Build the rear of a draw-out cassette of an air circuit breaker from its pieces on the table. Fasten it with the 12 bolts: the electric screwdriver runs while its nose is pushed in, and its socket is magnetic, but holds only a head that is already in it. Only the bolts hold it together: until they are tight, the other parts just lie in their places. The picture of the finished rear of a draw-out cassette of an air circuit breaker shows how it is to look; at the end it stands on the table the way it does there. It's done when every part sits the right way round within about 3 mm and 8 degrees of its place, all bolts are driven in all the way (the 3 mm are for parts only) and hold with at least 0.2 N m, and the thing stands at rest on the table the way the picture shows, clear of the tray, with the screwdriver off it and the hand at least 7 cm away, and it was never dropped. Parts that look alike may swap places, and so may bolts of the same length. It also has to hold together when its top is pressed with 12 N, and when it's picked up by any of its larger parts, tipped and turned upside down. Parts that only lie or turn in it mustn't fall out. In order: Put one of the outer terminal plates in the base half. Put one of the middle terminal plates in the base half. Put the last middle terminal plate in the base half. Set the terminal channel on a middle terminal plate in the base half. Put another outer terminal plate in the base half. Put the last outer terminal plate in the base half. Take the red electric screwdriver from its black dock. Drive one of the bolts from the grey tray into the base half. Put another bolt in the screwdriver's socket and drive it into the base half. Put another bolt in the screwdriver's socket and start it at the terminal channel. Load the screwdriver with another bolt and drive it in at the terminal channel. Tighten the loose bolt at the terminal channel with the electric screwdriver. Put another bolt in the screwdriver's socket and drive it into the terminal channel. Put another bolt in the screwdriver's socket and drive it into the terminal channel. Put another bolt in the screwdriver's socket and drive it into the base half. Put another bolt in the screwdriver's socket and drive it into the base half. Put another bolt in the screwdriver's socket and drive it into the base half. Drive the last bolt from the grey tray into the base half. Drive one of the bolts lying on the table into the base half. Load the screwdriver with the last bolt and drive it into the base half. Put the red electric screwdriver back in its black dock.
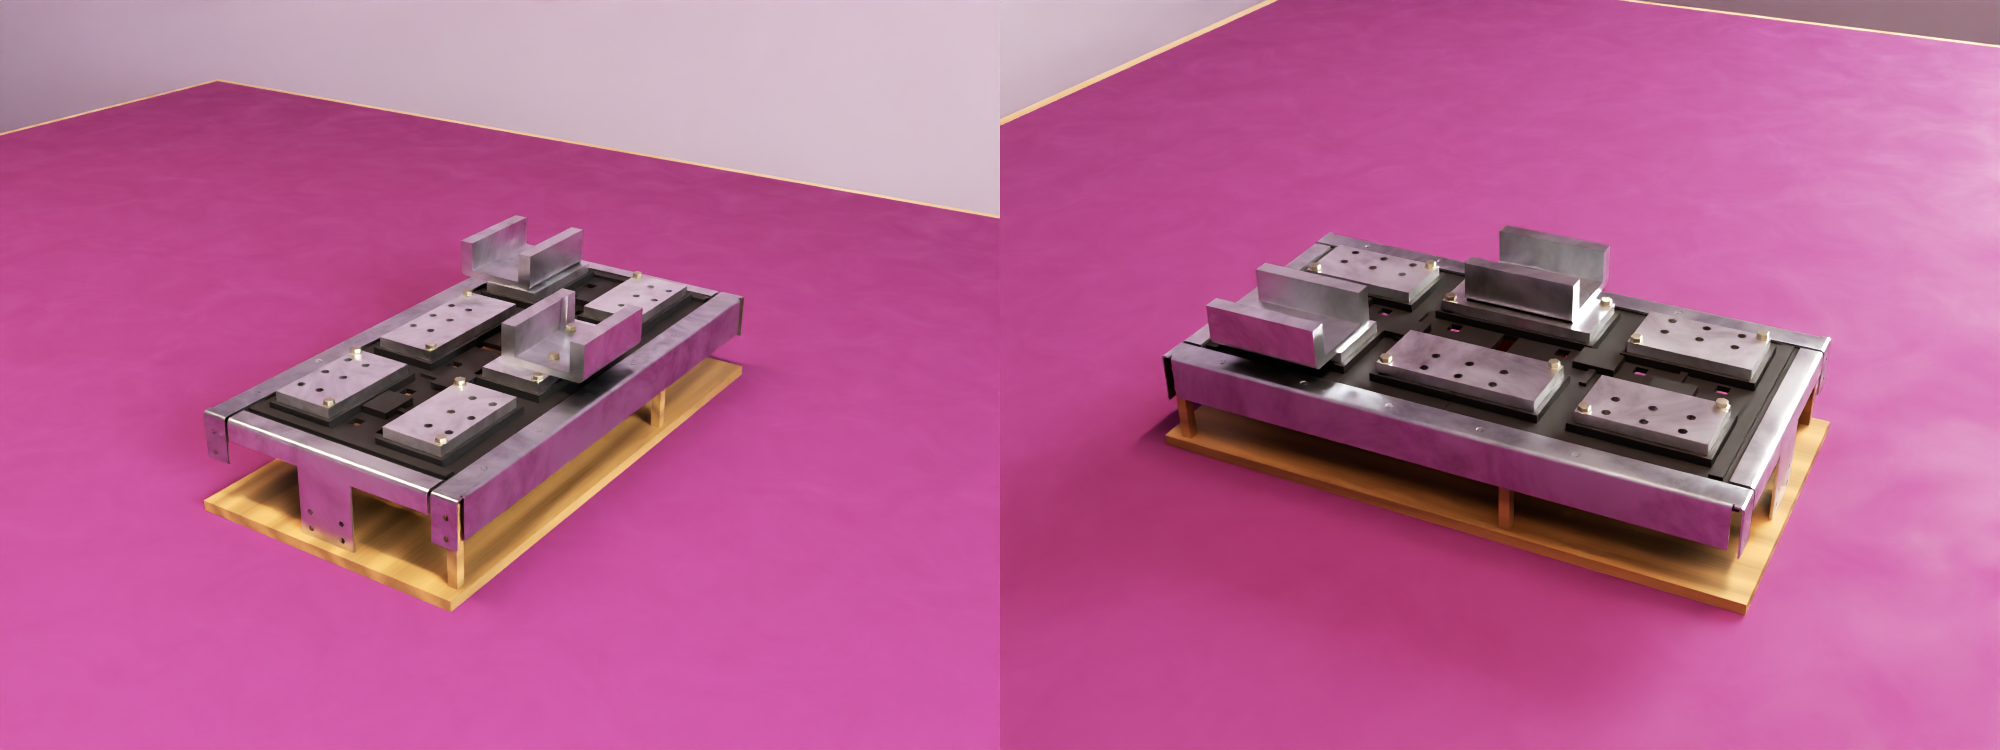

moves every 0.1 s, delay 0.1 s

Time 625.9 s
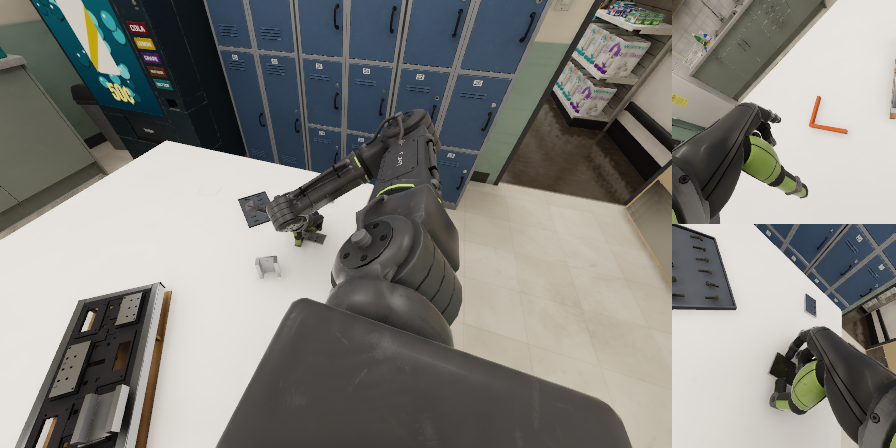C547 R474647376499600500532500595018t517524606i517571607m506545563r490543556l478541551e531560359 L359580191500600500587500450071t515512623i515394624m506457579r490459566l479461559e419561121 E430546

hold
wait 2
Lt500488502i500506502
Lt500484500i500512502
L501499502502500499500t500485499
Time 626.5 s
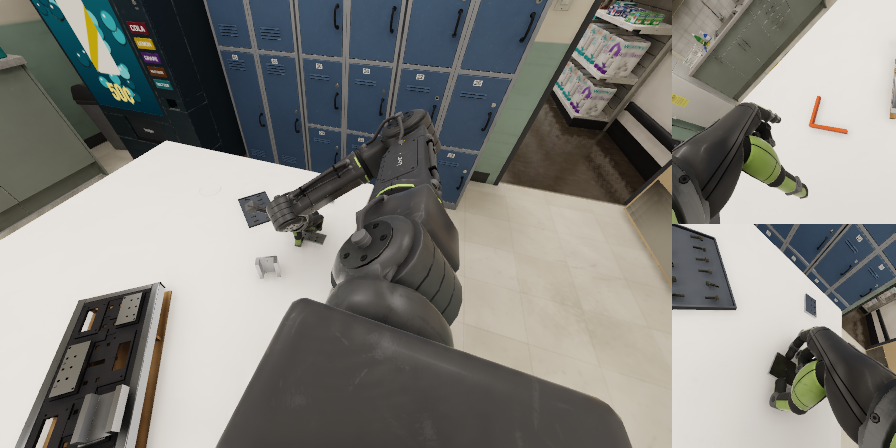C547 R474647376499600500532500595018t517524606i517571607m506545563r490543556l478541551e531560359 L359580191500600500587500450069t515510623i515395624m506456575r490459566l479461559e419561121 E430546

R499498500 L502498506505498497500t500490494i500511498
R498494498 L503498512508496495500t501489487i500510492
R494488494498499501500t501520492 L504499520513493490500t501489485i500511486
R489482488495498502500 L504501527518491486500t500495491i501511484e493503507
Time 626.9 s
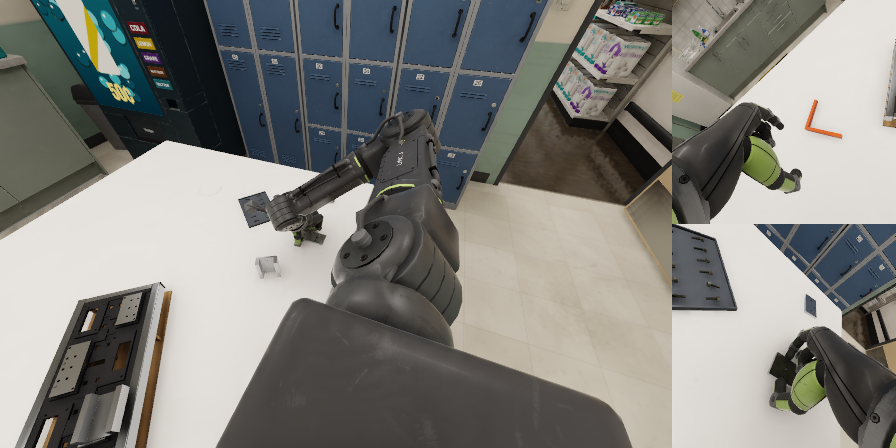C547 R473647375499600500532500595018t517524607i517571607m506545563r490543556l478541551e531560359 L360580194503600505588500452045t515494621i515410625m506456575r490459566l479461559e419561121 E430546

R481476481491497503500 L505504533522488482500t500496494i500503493
R473474474487496505500t501520491 L506507537523487479500i501503495
R468475469485495507500 L506510541522486477500t500497499i500501501m500500499
R466476467484494508500 L507512544521485476500t500492499i501509498m500500497r500500498l500500498
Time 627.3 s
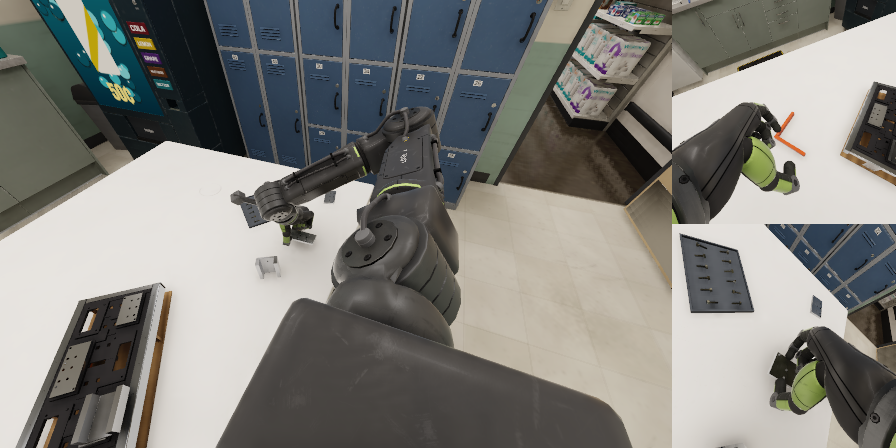C547 R465638367494599487528514595018t517524607i517571607m506545563r490543556l478541551e532559359 L363582210526589538593488466030t516484608i516421610m506456575r490459566l479461559e415564125 E430546

R467477467484494507500 L508515546520486475500t500500499i500501498m501500500r500500501l500500501
R468479468484495507500 L509516546519486475500i500499498m500500501l500500501
R467482467485495508500e484501503 L511516546517485473500
R466484467485495508500 L512516544516485472500t500502500
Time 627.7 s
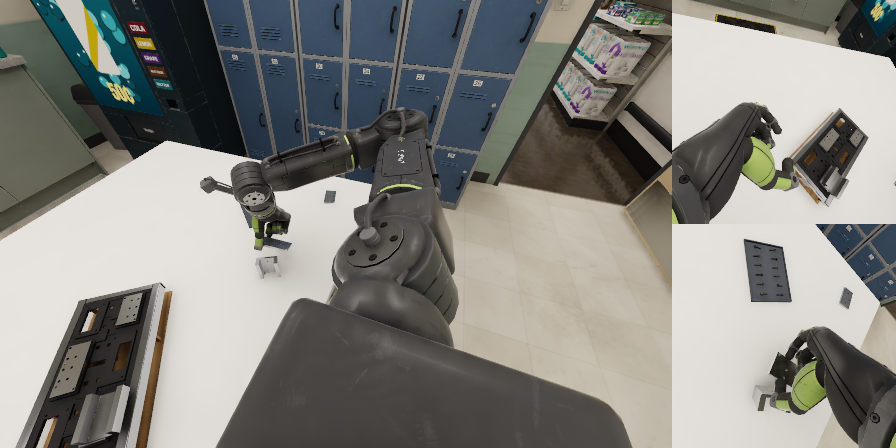C547 R450628352486592464517538591018t517524607i517571607m506545563r490543556l478541551e527560359 L367587231543560568589461478026t516481607i516425607m506456574r490459566l479461559e411572133 E430546

R466484466486496508500 L511515542515486472500
R466483465487496507500 L511515540513486472500
R467482466488497508500e477504502 L512511539512487473500e494519520
R467483467487497508500 L512511537510489475500
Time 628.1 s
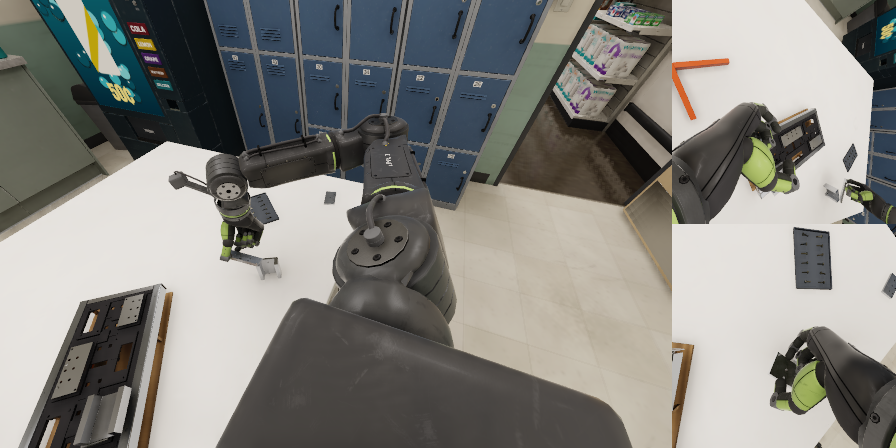C547 R435622337479581445506557582018t517524607i517571607m506545563r490543556l478541551e518563360 L372593251544524587570430484028t516483607i516423608m506456574r490459566l479461560e409582141 E430546

R466482466487497508500 L510508531507492481500
R465482465488497508500 L507504524505494487500
R466484465488497508500 L504502513503496493500
R467484465488497509500i503481492 L503500505
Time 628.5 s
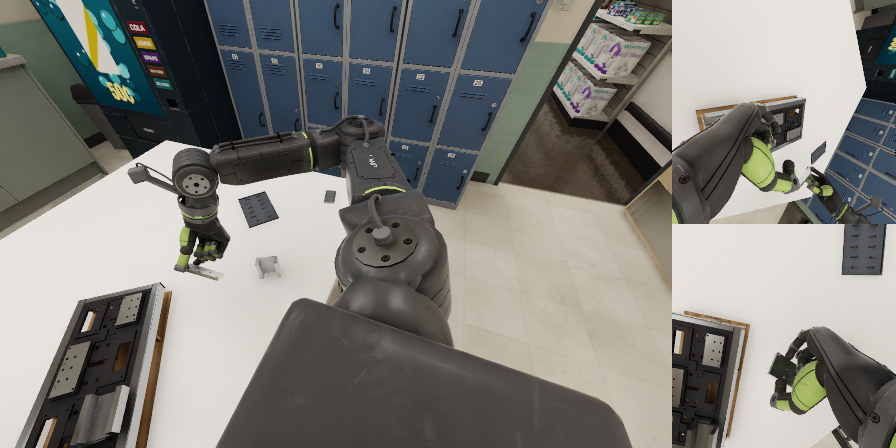C547 R420614322473566430495572570018t517524607i517571607m506545563r490543556l478541551e507564360 L375595265536501593549414483028t516483607i516423608m506456574r490459566l479461560e407588149 E430546

R467485464488497509500 L502499500
R466485464487498509500t502520491
R466486464487498510500e473508493
R466485464487498510500i503480490
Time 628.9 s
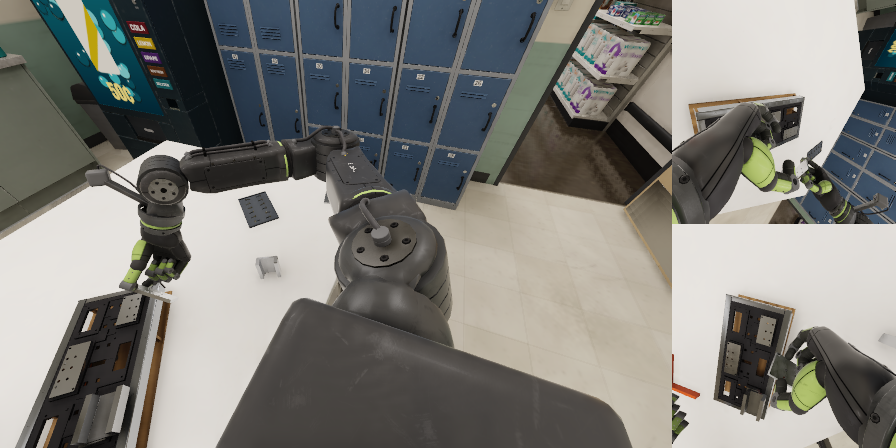C547 R404607306469548418482582555018t516525607i518571608m506545563r490543556l478541551e496569359 L376595267534500594547413483028t516483607i516423608m506456574r490459566l479461560e407588150 E430546

R467484463487498510500
R468485462486499511500
R468486462485499512500
R469488463486499511500
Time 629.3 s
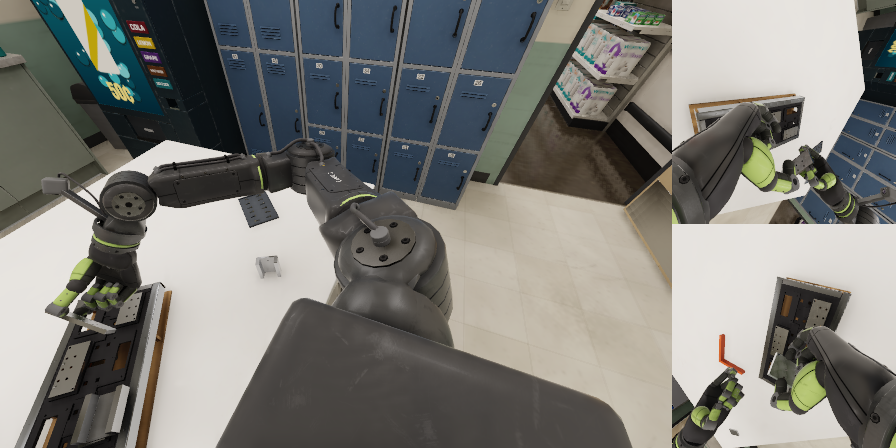C547 R389599290466525409467587537018t516525607i517571608m506545563r490543556l478541551e484574354 L376595267535500594547413483028t516483607i516423608m506456574r490459566l479461560e407588150 E430546

R471489466488500510500
R475490471490501508500
R483493481494501505500
R492496489497500503500
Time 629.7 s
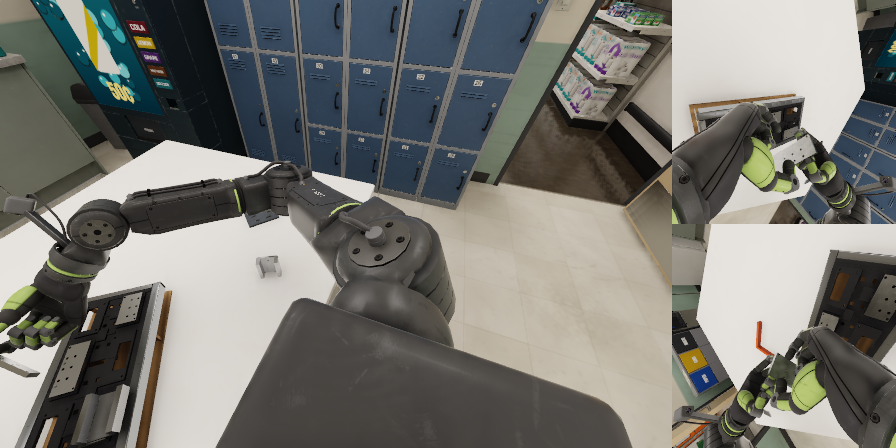C547 R376594275465503406454587520018t516525607i517571608m506545563r490543556l478541551e474581347 L376595267535500594547413483028t516483607i516423608m506456574r490459566l479461560e407588150 E430546

R497498496
R500498499
Rt503520491
hold
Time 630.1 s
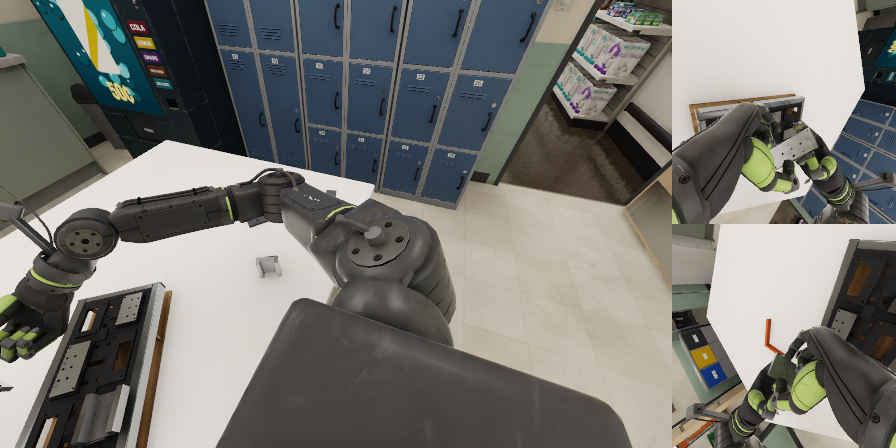C547 R374593273465500406452586517018t516525607i517571608m506545563r490543556l478541551e472582345 L376595267535500594547414482028t516483607i516423608m506456574r490459566l479461560e407588150 E430546

R501499499
hold
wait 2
E504499
E522498
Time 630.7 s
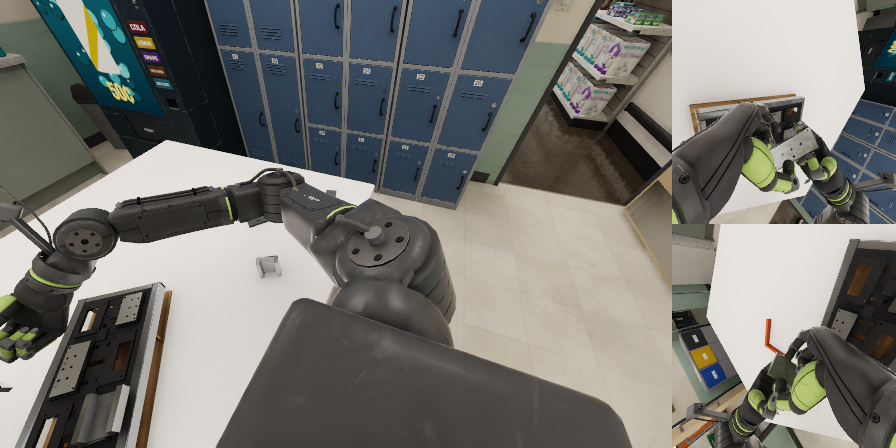C547 R374593272465500406452586518018t517525607i517571608m506545563r490543556l478541551e471582345 L376595267535500594547413483028t516483607i516423608m506456574r490459566l479461560e407588150 E430546

E550495
E584492
E614490
E636488
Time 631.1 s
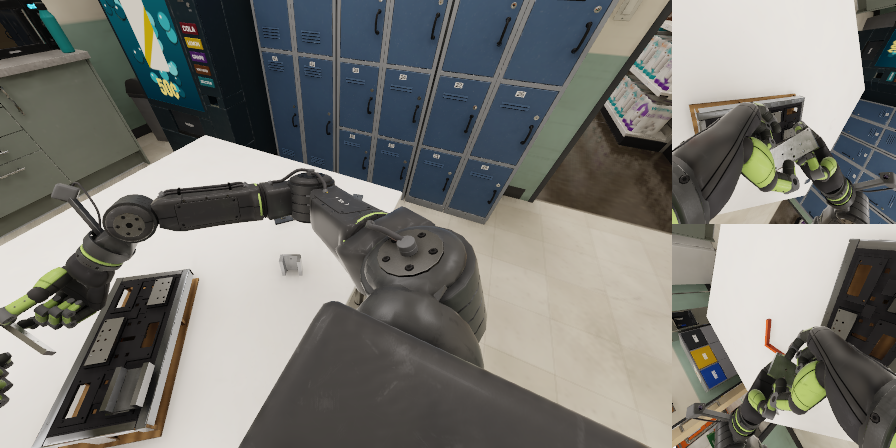C546 R383593292450500414456586525018t517525607i517571608m506545563r490543556l478541551e492583347 L384596286550500587543413475028t516483607i516423608m506456574r490459566l479461560e395588167 E440545

E648486
E649486
E639487
E618489
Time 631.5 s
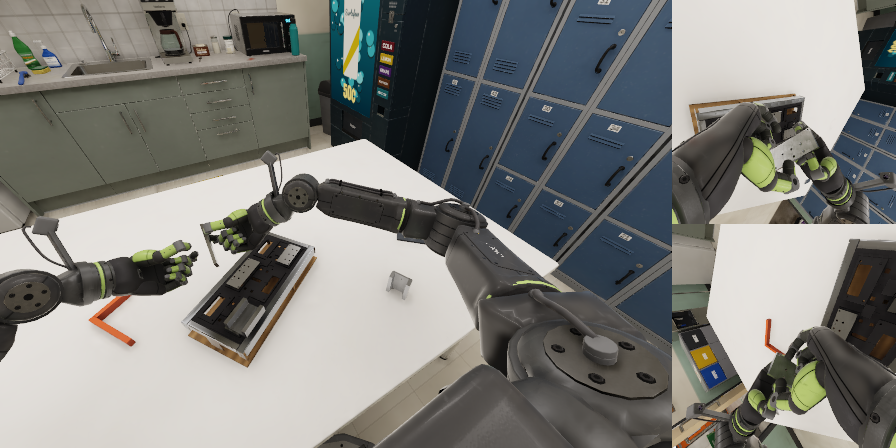C542 R439595345409500458478586546018t517525607i517571608m506545563r490543556l478541551e560584328 L437597340591500542521413454028t516483607i516423608m506456574r490459566l479461560e377590235 E475542

E587492
E552495
hold
hold
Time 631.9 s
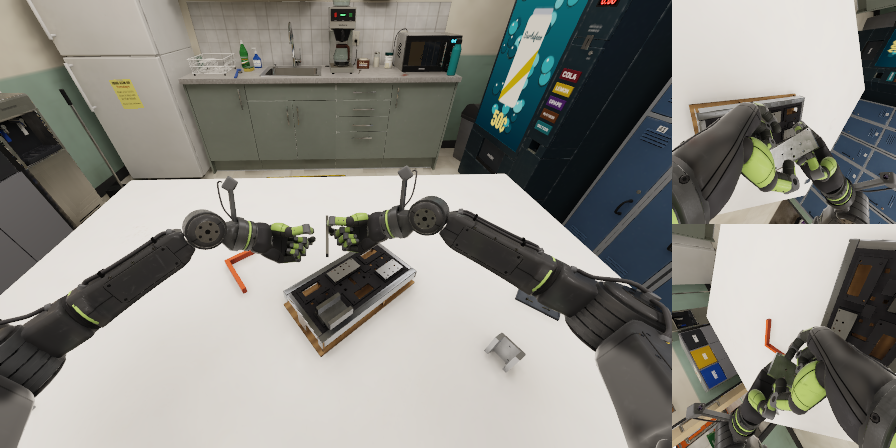C540 R494595358400500500500586551018t517525607i517571608m506545563r490543556l478541551e596585292 L489598354600500501500414450028t516483607i516423608m506456574r490459566l479461560e391590284 E499540

hold
hold
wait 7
L502499499
L505498500
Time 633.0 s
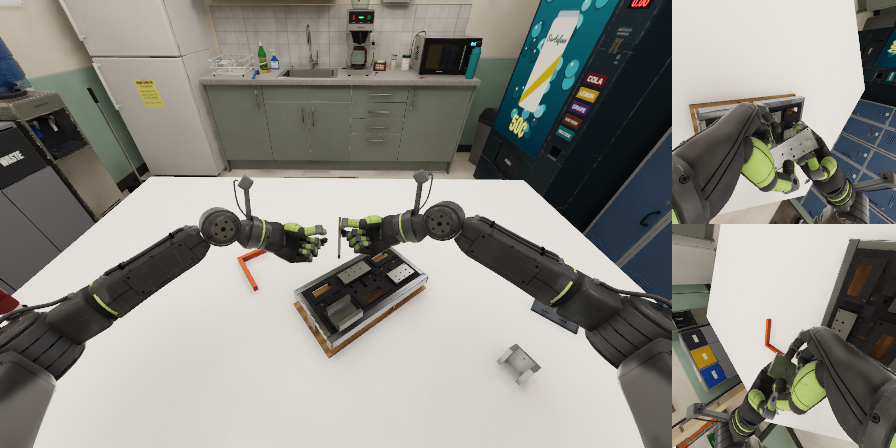C540 R498595358400500503501586551018t517525607i517571608m506545563r490543556l478541551e598585289 L493598354600500497499413450028t516483607i516423608m506456574r490459566l479461560e393590287 E501539

L508498500501500500500
L512498500501501501500
L513498500501501501500
L512499500
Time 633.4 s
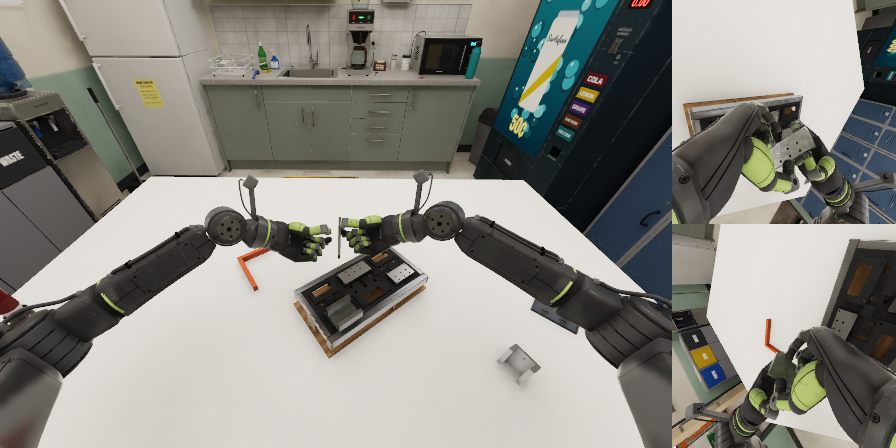C540 R498595358400500503501586551018t517525607i517571608m506545563r490543556l478541551e598585289 L496597354600500497499414449028t516483607i516423608m506456574r490459566l479461560e395591289 E501539

L510499499
L507499499
L504499499
hold
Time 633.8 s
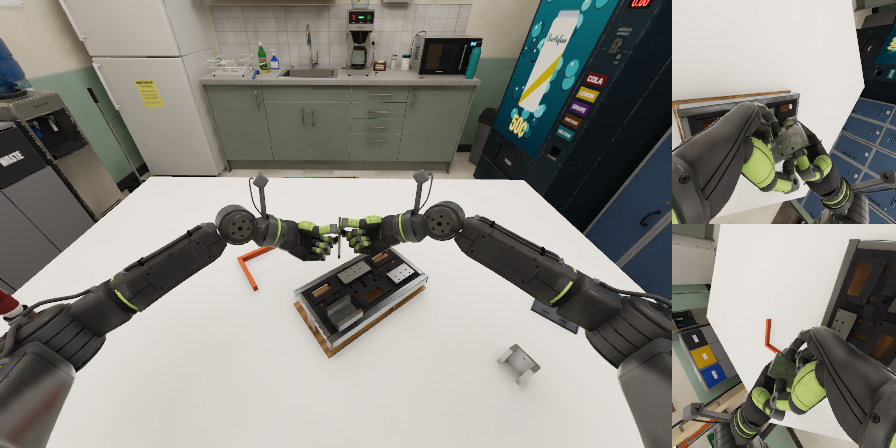C540 R498595358400500503501586551018t517525607i517571608m506545563r490543556l478541551e598585289 L501597354600501496499414449028t516483607i516423608m506456574r490459566l479461560e398591291 E501539

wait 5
Lt500498500i500501500
Lt500494499i500506499m500500498r500500498l500500499
Lt501488498i502511497m500500497r500500497l500500497
Lt502484496i503516495l501500497
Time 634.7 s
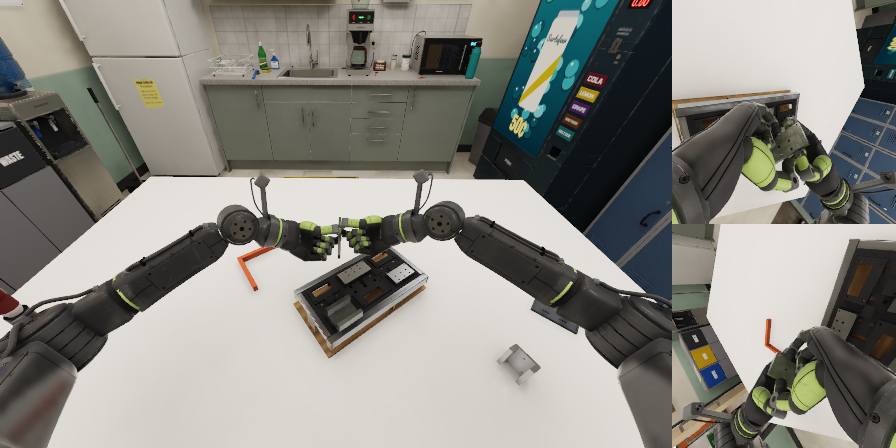C540 R498595358400500503501586551018t517525607i517571608m506545563r490543556l478541551e598585289 L501597354600501497499414449023t516480606i516426607m506456573r490459566l479461559e398591291 E501539

Lt501487496m500500497r500500497
Rt502520492 Lt501491498i501508498m501500497r500500497l501499498
Lt501489496i501510496m501500497l501500498
Lt501488496i502512496m500500497r500500497l500500498
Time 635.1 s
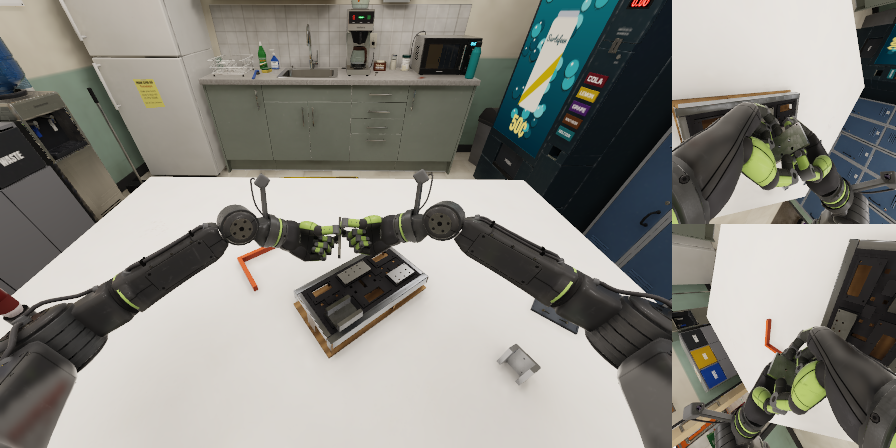C540 R498595358400500503501586551018t517525607i517571608m506545563r490543556l478541551e598585289 L501597354600501497499414449018t517476606i517429607m506456570r490459562l479460556e398591291 E501539

Lt501485495i502515495m500500497l500500498
Lm500500497r500500497l500500498
Lt501484494i502515494m500500497l500500498
Lm500500497r500499497l500499498
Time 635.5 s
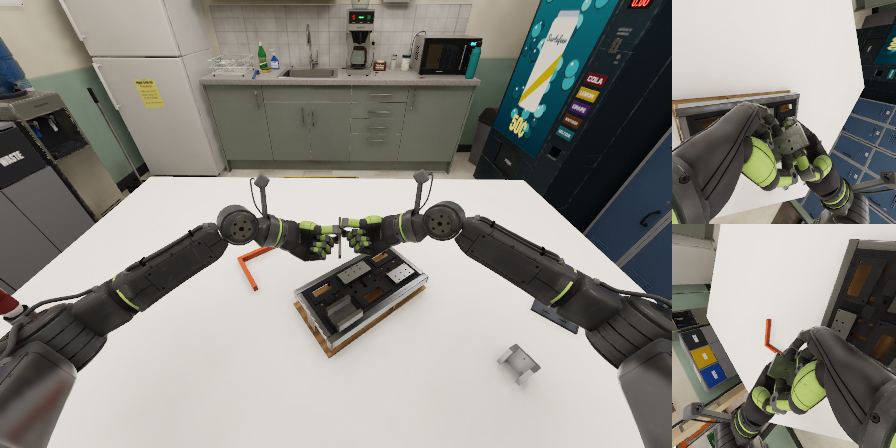C540 R498595358400500503501586551018t517525607i517571608m506545563r490543556l478541551e598585289 L501597354600501497499414449018t517476607i517430607m507456566r490460559l479460554e398591291 E501539

Lm500499498
Lm500499498l500499499
Lr500499499l500499499
Rt502519492i503481490
Rt501509497i501490496 Lr499499499
Rt500499500i501500500 Lr499499499
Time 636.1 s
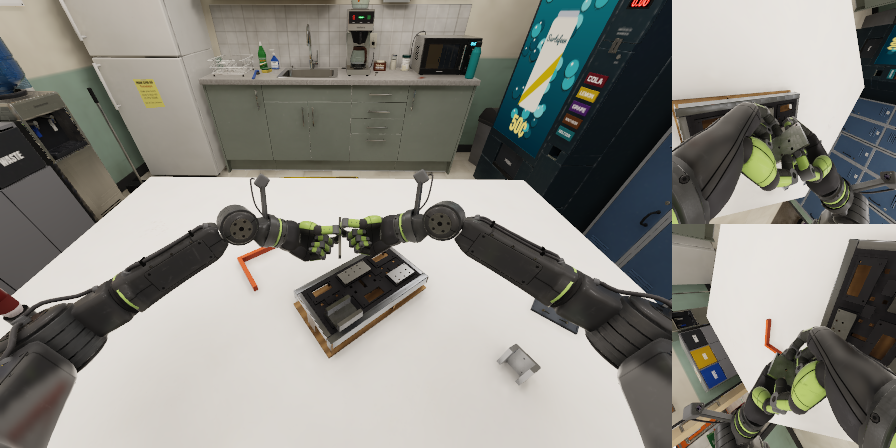C540 R498595358400500503501586551018t516525607i517571608m506545563r490543556l478541551e598585289 L501597354600501497499414449018t517476607i517429607m506455563r490458556l479458551e398591291 E501539

Rt500497500i500502500
Rt500495500i500505500
Rt499493500i499507500m500499503r500498502l500499501
Ri499506500m500499506r500499504l500499503
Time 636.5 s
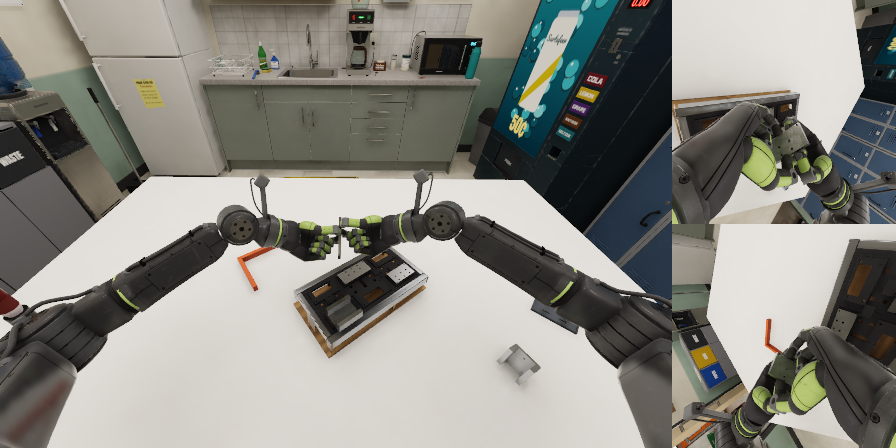C540 R498595358400500503501586551023t516521607i517574608m506545563r490543556l478541551e598585289 L501598354600501497499414449018t516476607i517429607m506455563r490457556l478458551e398591291 E501539

Rt500497500i499502500r500498507l501498507
Rm500500506
Rm500500506r500500504l500500503
Rm500500505r500500502l500500502
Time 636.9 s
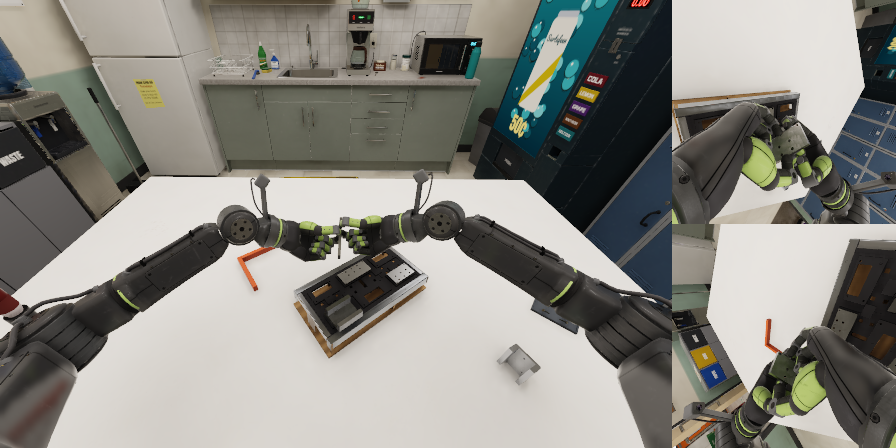C540 R498595358400500503501586551028t516517607i516577608m506544570r490541563l479539557e598585289 L501598354600501497499414449018t516476607i517429607m506455563r490457556l478458551e398591291 E501539

Rr500500502l500500502
hold
Rm500500501r500500502
Rr500499501
Rr500499501 B500496500
B500486500
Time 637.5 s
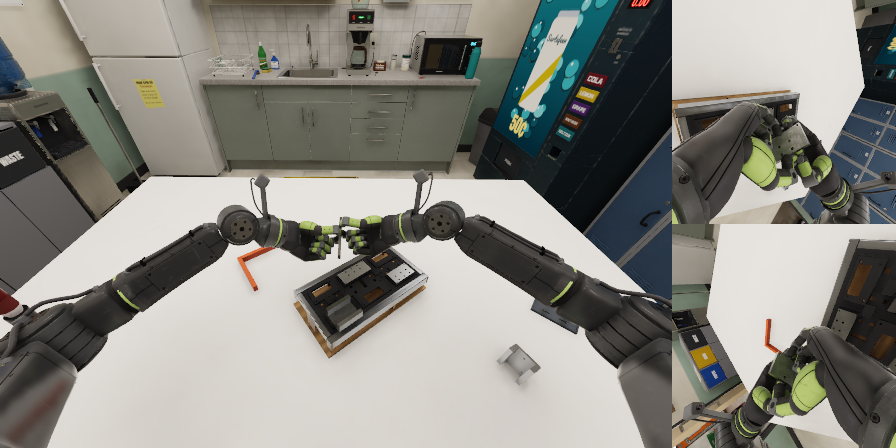C540 R498595358400500503501586551028t516517607i516577608m506544574r490541565l479539559e598585289 L501597354600501497499414449018t516476607i517429607m506455563r490457556l478458551e398591291 E501539

B500474500
B501462500
B501452500
B501445501
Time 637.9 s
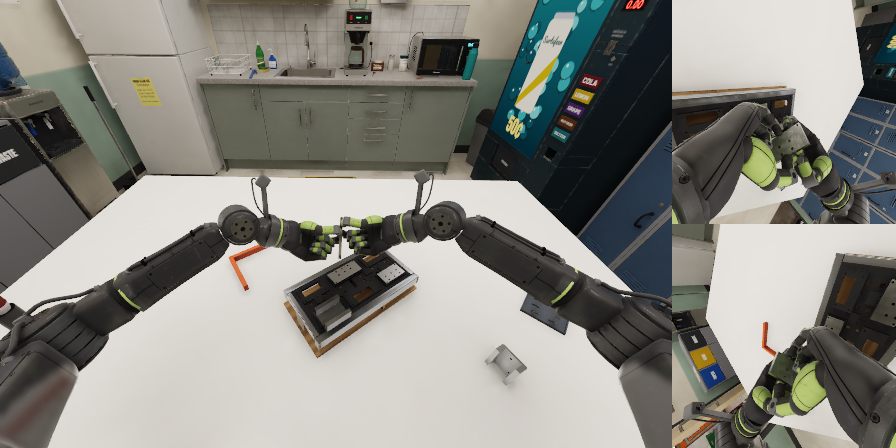C540 R499595358400500503502586551028t516517607i516577608m506544574r490540566l479539559e603585288 L502598354600500497498414449018t516476607i517429607m506455563r490457556l478458551e403591292 E501539

B501441501
B501439500
B500441500
B500445500
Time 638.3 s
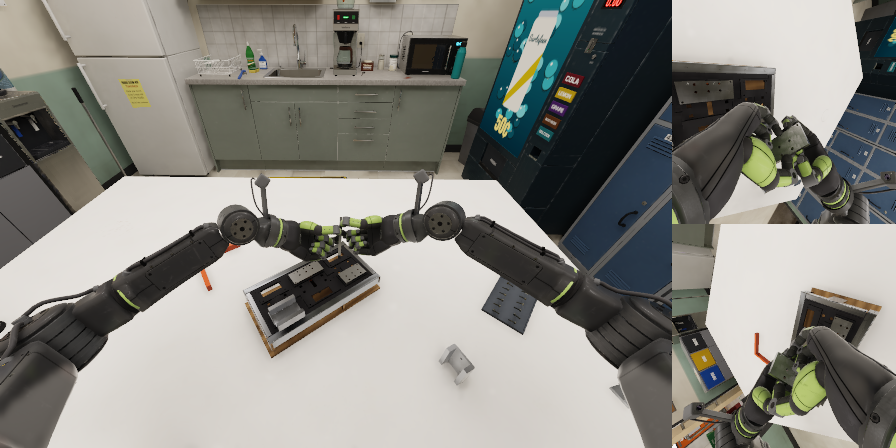C540 R498595358400500503501586551028t516517607i516577608m506544574r490540566l479539559e598585289 L501597354600501497499414449018t516476607i517429607m506455563r490457556l478458551e398591291 E501539

B501451500
B501460500
B500471501
B500483501
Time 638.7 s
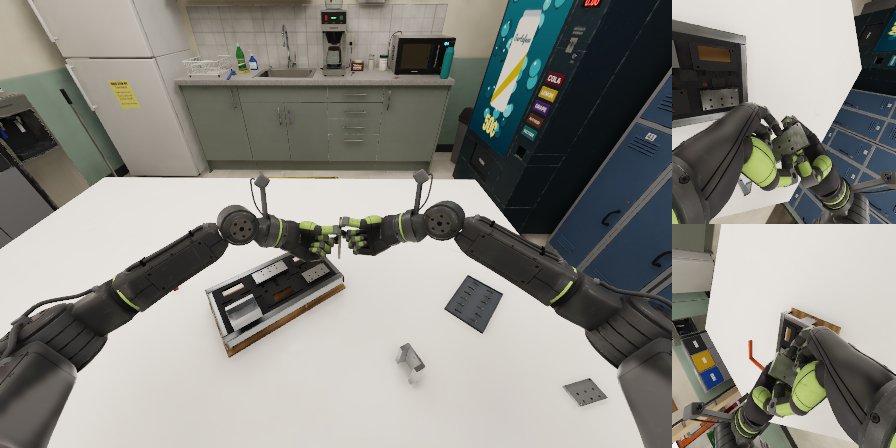C540 R497595358400499503501586551028t516517607i516577608m506544574r490540566l479539559e597585289 L501597354600501497499414449018t516476607i517429607m506455563r490457556l478458551e397591291 E501539

hold
hold
hold
hold
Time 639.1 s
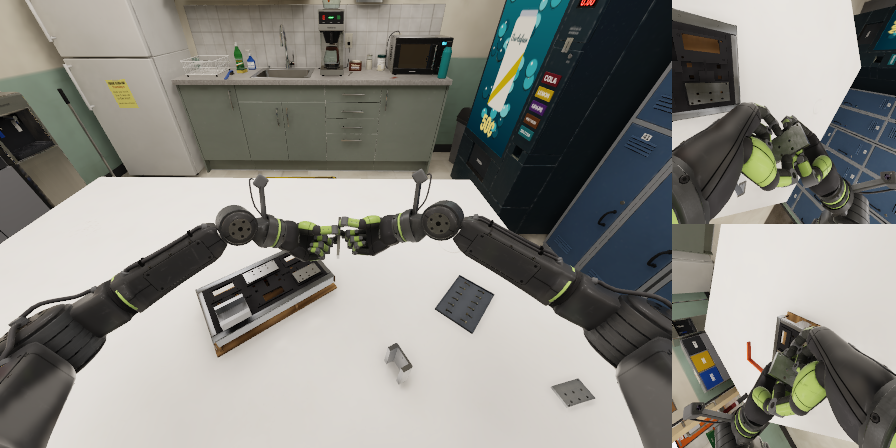C540 R497595358400500503501586551028t516517607i516577608m506544574r490540566l479539559e597585289 L500597354600501497499414449018t516476607i517429607m506455563r490457556l478458551e397591291 E501539

hold
hold
hold
hold
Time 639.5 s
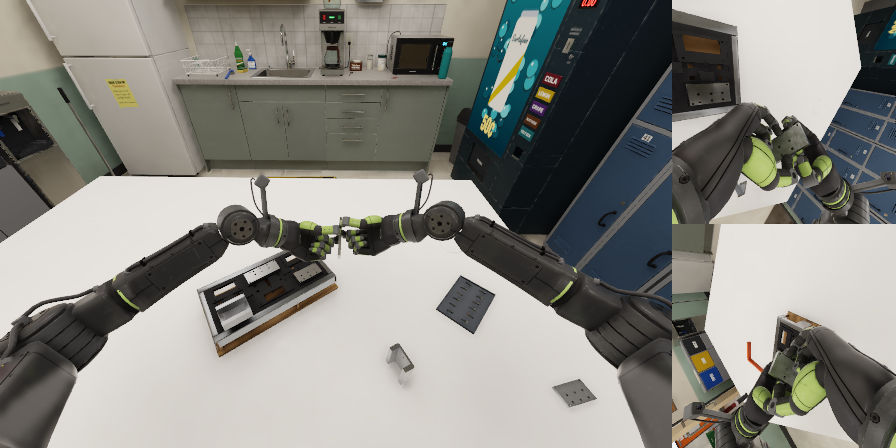C540 R498595358400500503501586551028t516517607i516577608m506544574r490540566l479539559e598585289 L501598354600501497499414449018t516476607i517429607m506455563r490457556l478458551e398591291 E501539

hold
hold
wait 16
R501499499
R502499499
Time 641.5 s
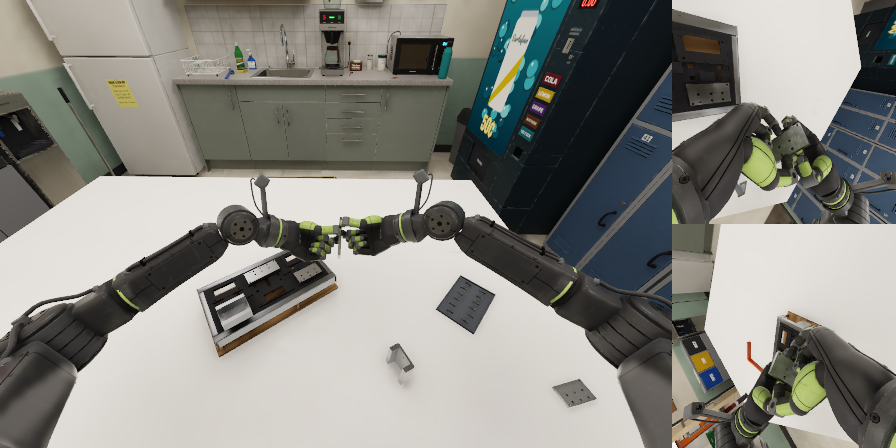C540 R498595358400500503501586551028t516517607i516577608m506544574r490540566l479539559e598585289 L501597354600501497499414449018t516476607i517429607m506455563r490457556l478458551e398591291 E501539

R508498498501499499500
R517497498503498497500
R528496496508496493500
R536494494514493488500 L499499499
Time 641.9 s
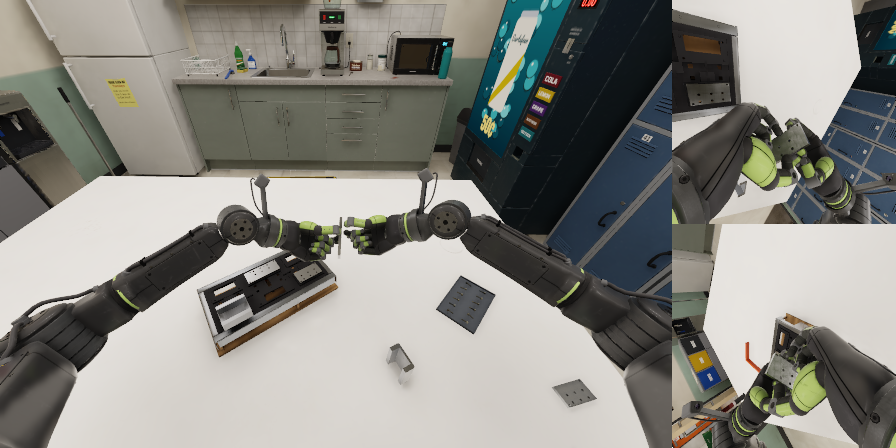C540 R502595358400502502503585552028t516517607i516577608m506544574r490540566l479539559e600584287 L501598354600501497499414449018t516476607i517429607m506455563r490457556l478458551e398591291 E501539

R541491493519490483500 L495500499501500502500
R543488493522487480500 L489501498501500504500
R544487492522486478500 L482502497503500509500
R546488489522486476500 L476503496505501516500
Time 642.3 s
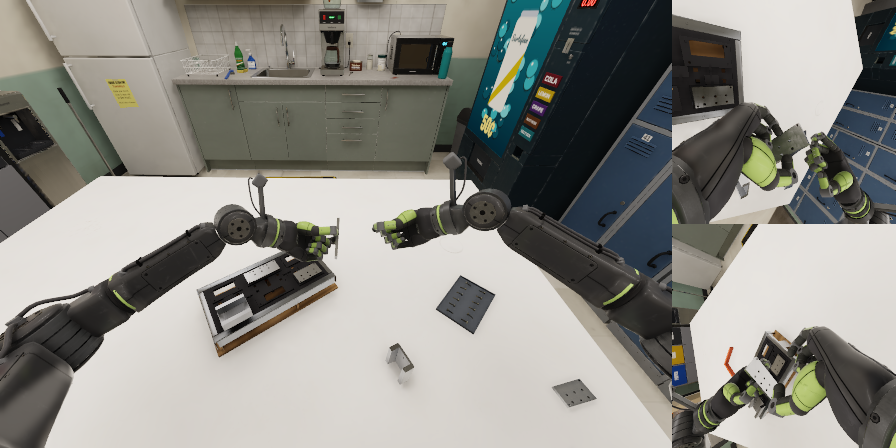C540 R519593355404526492512567573028t516517607i516577608m506544574r490540566l479539559e609578281 L499598354600503497501415448018t516476607i517429607m506455563r490457556l478458551e397590291 E501539

R547488488521486475500e520478481 L472506494506502523500
R549489489519486475500 L471509493507502528500
R549488489518486475500 L472511492508503531500
R547487487516486474500 L474512490508504532500
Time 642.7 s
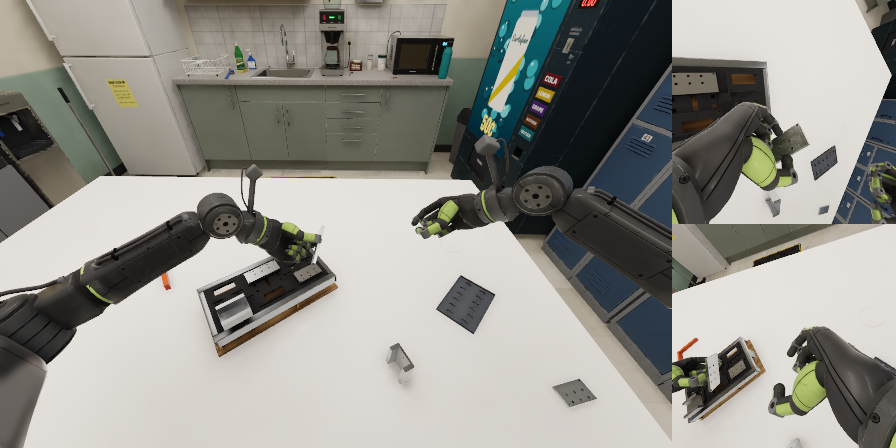C540 R540590350423562488514536592028t516517607i516577608m506544574r490540566l479539559e618570272 L487603352594535496526424441018t516476607i517429607m506455563r490457556l478458551e391582290 E501539

R546487486515486473500 L475514490508505532500
R544488487514485472500 L477516491507505531500
R542489488512485471500 L478518491506506531500e507486510
R539489488510486470500 L479520492505507532500
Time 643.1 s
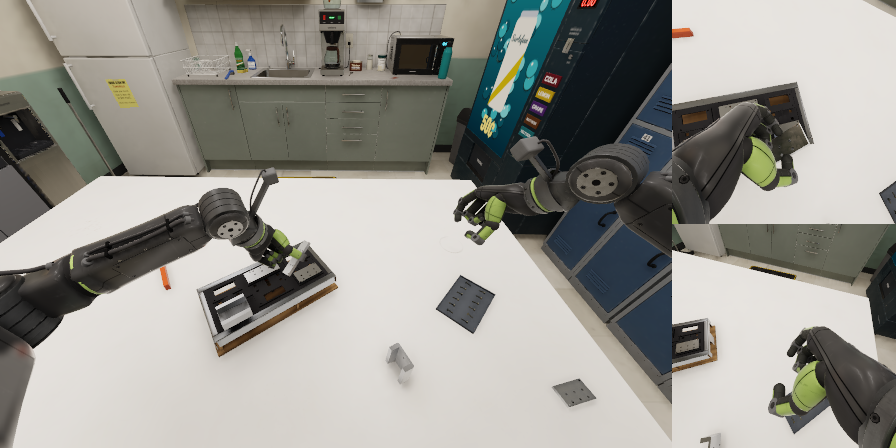C540 R562586345456590492503510599028t516517607i516577608m506544574r490540566l479539559e623564263 L475611349568573497551450430018t516476607i517429607m506455563r490457556l478458551e391576293 E501539

R533491489508489474500 L480523492504507532500
R526494491505491479500 L483525491504507531500
R517497494503494487500 L486525492503507528500
R508498496501497494500 L489524494502506523500
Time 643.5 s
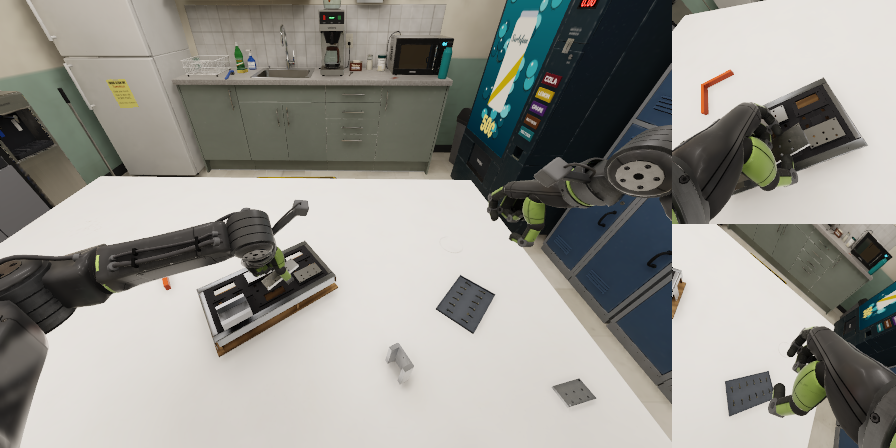C540 R578583341494600500487500599028t516517607i516577608m506544574r490540566l479539559e625560258 L465622346527596499560482422018t517476607i517430607m506455563r490457556l478458551e396573297 E501539

R502498498 L491519496501504516500
R499498499500500499500 L494512497500502509500
L496505498500501504500e504498503
L498502498
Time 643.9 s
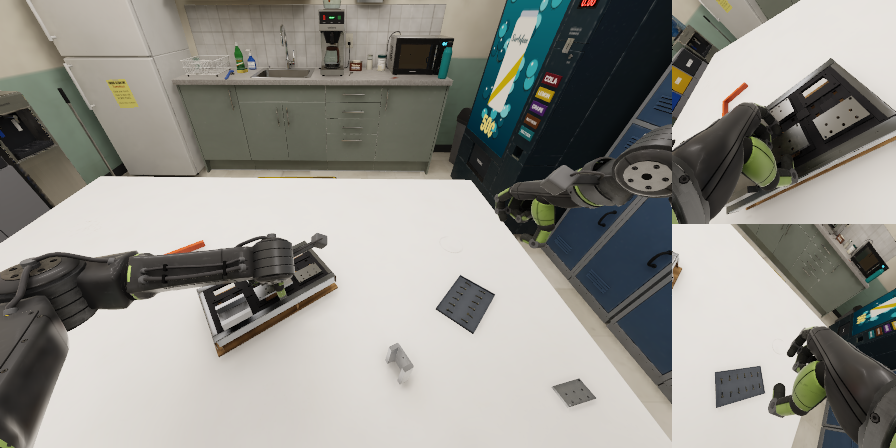C540 R581583341500600500485500599028t516517607i516577608m506544574r490540566l479539559e626560257 L460630344502600500557499418018t517476607i517430607m506455563r490457556l478458551e401575300 E501539

hold
L499499498500500500500
hold
hold
hold
